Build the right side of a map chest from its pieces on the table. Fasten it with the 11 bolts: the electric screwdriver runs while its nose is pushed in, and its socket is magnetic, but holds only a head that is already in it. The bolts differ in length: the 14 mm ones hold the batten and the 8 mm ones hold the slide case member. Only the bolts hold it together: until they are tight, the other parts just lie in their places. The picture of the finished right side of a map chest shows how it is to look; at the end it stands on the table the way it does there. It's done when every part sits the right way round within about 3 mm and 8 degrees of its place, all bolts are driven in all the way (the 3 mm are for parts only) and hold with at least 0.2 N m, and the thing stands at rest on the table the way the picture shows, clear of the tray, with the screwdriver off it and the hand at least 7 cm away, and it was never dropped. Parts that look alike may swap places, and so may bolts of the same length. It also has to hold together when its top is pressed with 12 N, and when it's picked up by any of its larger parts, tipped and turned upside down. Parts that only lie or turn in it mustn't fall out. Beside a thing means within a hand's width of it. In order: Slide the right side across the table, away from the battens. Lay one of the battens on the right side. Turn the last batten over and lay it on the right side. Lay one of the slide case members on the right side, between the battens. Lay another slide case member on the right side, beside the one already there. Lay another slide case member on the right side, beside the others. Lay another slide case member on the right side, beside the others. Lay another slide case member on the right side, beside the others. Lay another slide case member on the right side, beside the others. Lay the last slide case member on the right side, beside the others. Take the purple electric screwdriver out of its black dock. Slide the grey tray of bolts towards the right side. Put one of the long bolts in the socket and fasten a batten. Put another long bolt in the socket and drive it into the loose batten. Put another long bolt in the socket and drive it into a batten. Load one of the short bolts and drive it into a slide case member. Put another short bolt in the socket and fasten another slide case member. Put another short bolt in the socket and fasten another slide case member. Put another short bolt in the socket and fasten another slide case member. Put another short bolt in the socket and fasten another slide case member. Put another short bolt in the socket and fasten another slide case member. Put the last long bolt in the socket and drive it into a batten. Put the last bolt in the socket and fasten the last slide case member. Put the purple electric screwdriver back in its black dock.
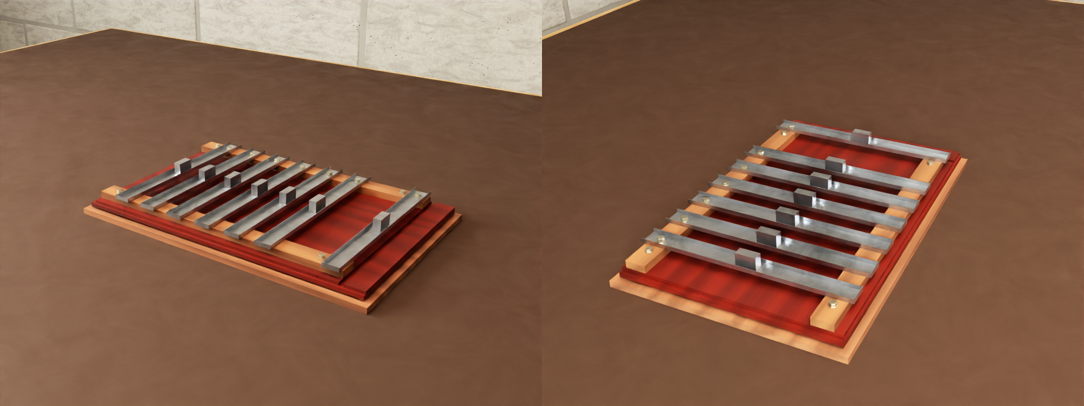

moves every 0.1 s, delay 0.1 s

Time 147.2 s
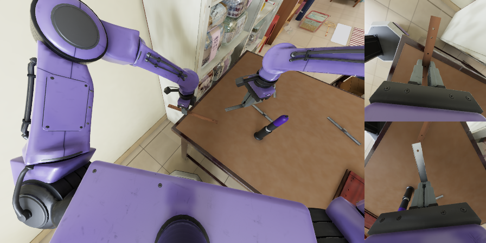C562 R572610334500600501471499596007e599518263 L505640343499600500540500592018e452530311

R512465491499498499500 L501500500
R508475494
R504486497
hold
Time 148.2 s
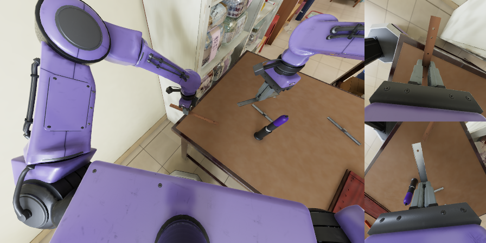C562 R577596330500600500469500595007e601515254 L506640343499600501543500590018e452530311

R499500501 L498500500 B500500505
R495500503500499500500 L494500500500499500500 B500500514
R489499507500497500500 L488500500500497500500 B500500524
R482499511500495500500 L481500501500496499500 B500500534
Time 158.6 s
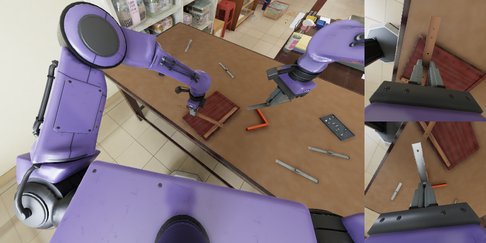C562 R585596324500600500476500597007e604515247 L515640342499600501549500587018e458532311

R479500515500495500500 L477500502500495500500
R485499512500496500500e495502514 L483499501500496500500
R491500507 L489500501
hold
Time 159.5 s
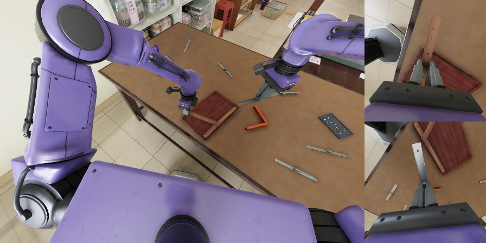C562 R577596330500600500469500595007e601515254 L506640343499600501543500590018e454529310

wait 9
L501500501500497500500
L503501502500492500500
L507502504500485500500
L510504506500478500500
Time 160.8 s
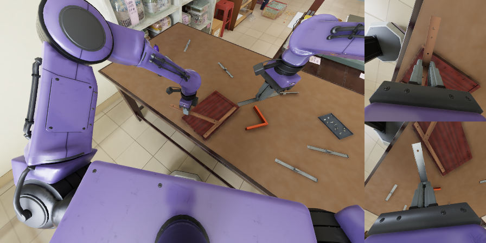C562 R577596330500600500469500595007e601515254 L507641343499600501539500592018e454529310

L514505508500471500500
L517506509500465500500
L520507510500461499500
L521507510500459499500
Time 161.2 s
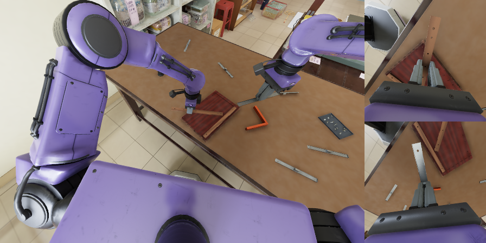C562 R577596330500600500469500595007e601515254 L512642346499600500507500600018e460531309

L522508511500459499500
L522508511500459500500
L522510511500462500500e520519501
L521511511501466500500e513521505
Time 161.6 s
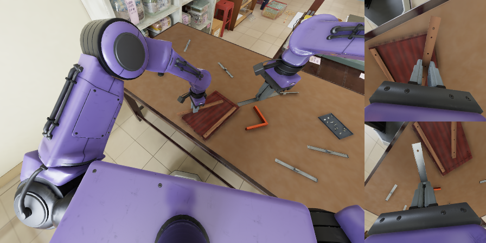C562 R577596330500600500469500595007e601515254 L519645349499600500461500592018e469535308

L519512509501473500500e506523509
L516511508501480499500
L511510505500488499500e501518508
L508508503500494499500
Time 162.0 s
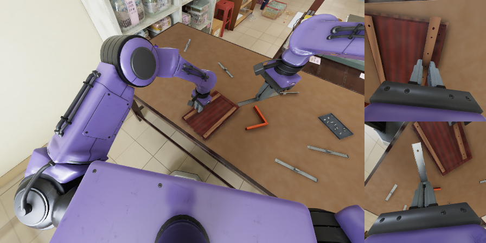C562 R577596330500600500469500595007e601515254 L525649352499600500436499577018e473542310

hold
L502502501
hold
L500500500
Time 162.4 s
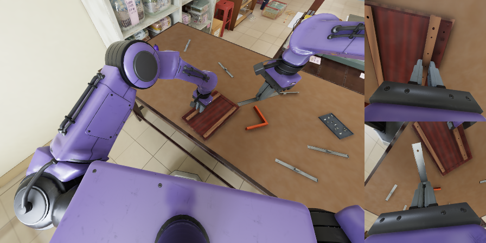C562 R577596330500600500469500595007e601515254 L526650353500600500433500574018e473545311

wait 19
L499500501
L498500502
L496501504
L493502507500499500500
L491503509
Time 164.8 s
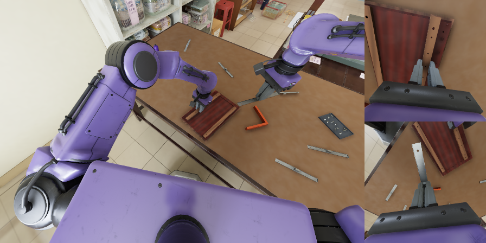C562 R577596330500600500469500595007e601515254 L526650354500600500433500575018e473545312

L490504511
L491505510500499500500
L492507509
L495508507
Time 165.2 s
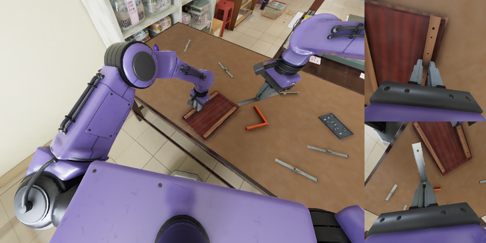C562 R577596330500600500469500595007e601515254 L523651357500600500433500574018e472546313

L497508505
L498508502
L499507500
L499505499
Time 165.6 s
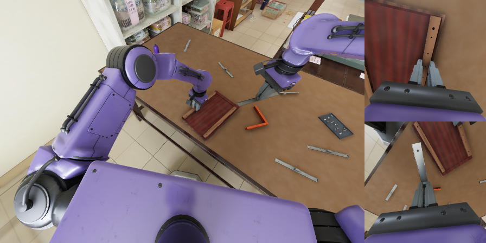C562 R577596330500600500469500595007e601515254 L521654359499600500432500573018e471549314

L500503499
hold
L500502499
hold
hold
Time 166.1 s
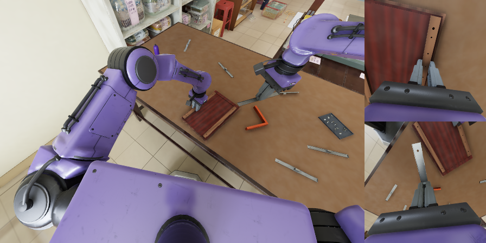C562 R577596330500600500469500595007e601515254 L521655359500600500432499573018e471549314

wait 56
R500500500500499500500 L500502499500500500515
R499501500500496500500 L500502499500500500512
R497503500500491500500
R494507500500483500500
R491510501500475500500 L499500500
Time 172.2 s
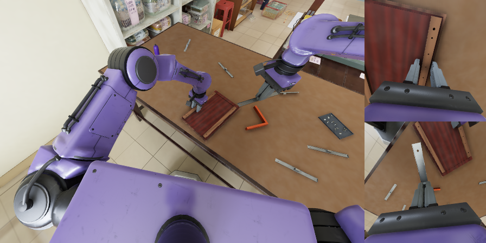C562 R577596330500600500465500594007e602515254 L521655359500600500432500573030e472550314

R487512501500466500500e511513509 L499498500
R485513500500460500500 L499494500
R484514499500457500500 L496487501e493491500
R483515499500456500500 L491480500
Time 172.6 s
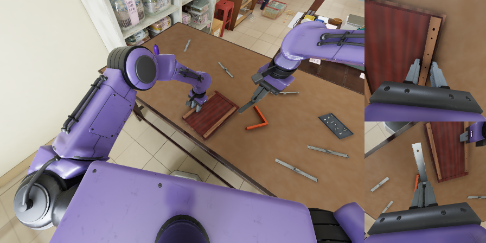C562 R574599330501600500437500577007e604519257 L521655358500600500432500573030e471549314

R483515499500455501500 L480476498
R483515500500455501500e510518513 L469474496
R483514499500455500500 L457476495
R483514499500455500500 L448478494
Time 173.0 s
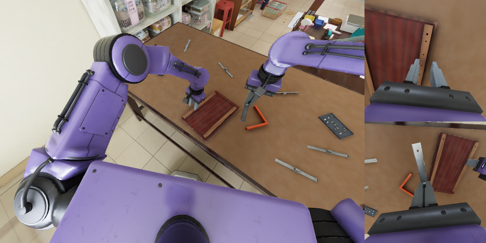C562 R568604330500600500407500537007e607524260 L516648358500600501432499573030e466542313

R483514499500455500500e507518514 L441481494
R483514500500455500500 L437483494
R484514500500455500500 L436486494
R485515500500455500500 L436487494e454478490
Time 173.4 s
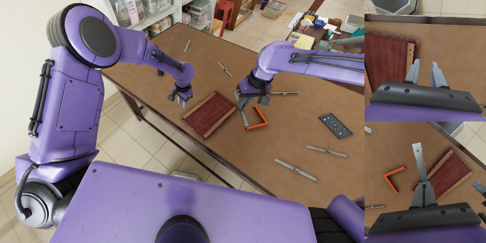C562 R563609330500600500401500487007e610530265 L499642356500600501432499573030e454531312

R485515500500455500500 L436487492
R484515500500455501500e503520513 L437486491
R483515500500455501500 L444488491
R483515500501455501500 L453491492
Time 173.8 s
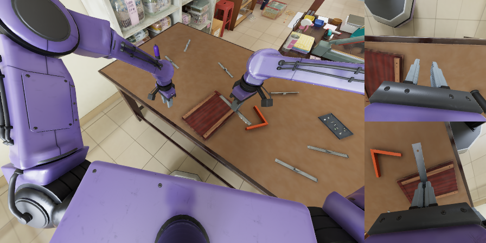C562 R558614330500600500420500441007e610535269 L478637354500600501432500573030e439524308

R484515500501455500500e500519514 L466494494
R484515499501455500500 L477495496
R484515499500455500500 L487497498
R484515499500455500500e498519513
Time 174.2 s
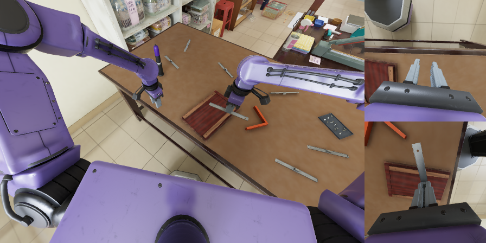C562 R553619330500600500459500409007e610541274 L466635352500600500432500574030e430521304

R484515500500455500500
R484515501500455500500
R484515501500455500500
R484515501500455500500e495520512
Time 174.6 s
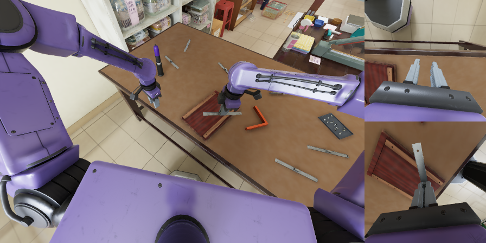C562 R547624330500600500508500400007e609547278 L464634351500600500432500573030e429520303

R484514500500455501500
R484514499500455501500
R484514499500455501500e495520511
R484514500501455500500
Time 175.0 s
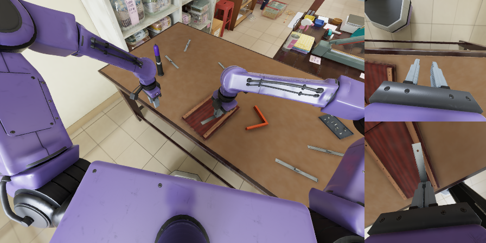C562 R542628330500600500556500417007e607552282 L464634351500600500432500573030e429520303

R484515500501455500500
R484516501501455500500e492521510
R484515501500455500500
R484515500500455500500
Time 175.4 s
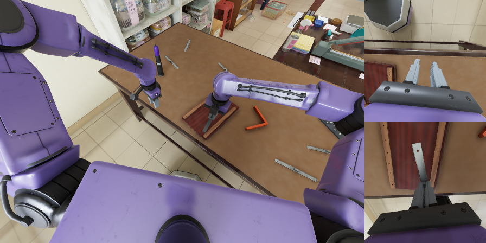C562 R537634330500600500589500454007e605559286 L464635351500600500432500573030e429520303

R484514499500455500500e492521508
R483515498500455501500
R484515499500455501500
R484515499500455500500
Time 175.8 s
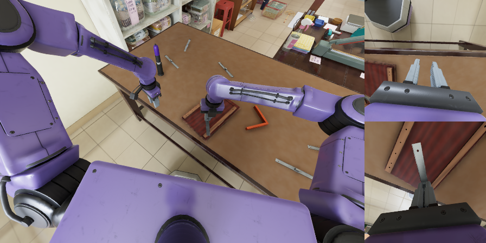C562 R532637330500600500600500503007e602565289 L464634351500600500432500573030e429520303

R483515499501457500500e489520507
R482515500501461500500 Le499498502
R482516500500469500500e488519507
R483514501500477501500 Le500494505
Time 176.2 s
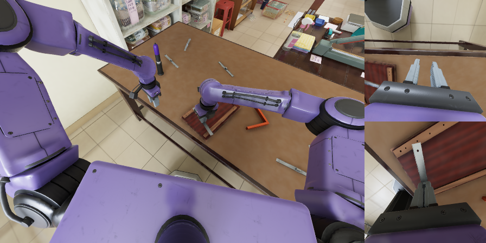C562 R526641330500600500587500550007e599569291 L464632351500600500432500573030e429519302

R486513500500486501500e489514505
R490509500500492501500
R494506499500497500500
hold
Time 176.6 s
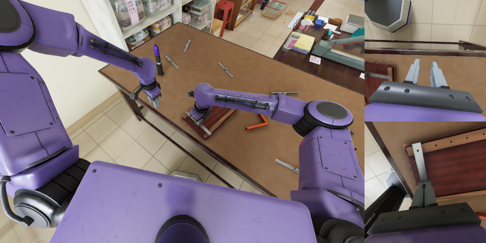C562 R521647330500600500574501567007e595575293 L464634351500600500432500573030e429520303

hold
hold
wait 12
R501500501
R503501502
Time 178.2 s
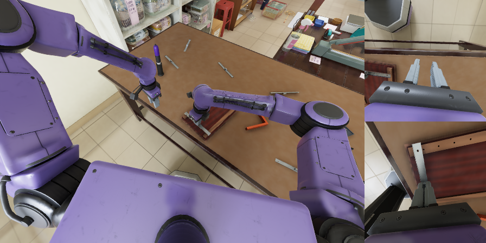C562 R521648330500600500574500568007e594576293 L464634351500600500432500573030e429520303

R504503504
R505505506
R504507506
R503509505
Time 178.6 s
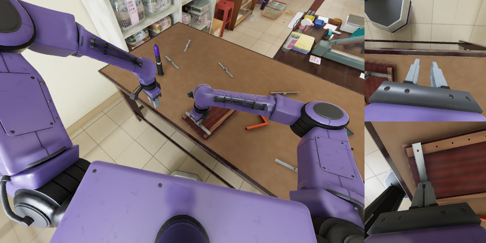C562 R522649331500600500574501567007e594576293 L464634351500600500432500573030e429520303

R502508503
R502507501
R502505500
hold
